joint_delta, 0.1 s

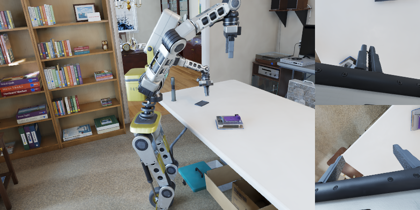R joints 149 23 -128 56 -42 114 -156, 442 -232 1368, 0 0 -100, 0 100 0, 110. L joints 83 83 -110 67 -59 69 98, 361 552 884, 8 -32 -94, 82 55 -12, 6. Torso joints 457. Base. Camera 316 -1383 1580, -18 91 -37, 98 16 -8

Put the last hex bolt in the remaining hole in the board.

R500500500501500500500500 L483498522513545508314497 B500500500
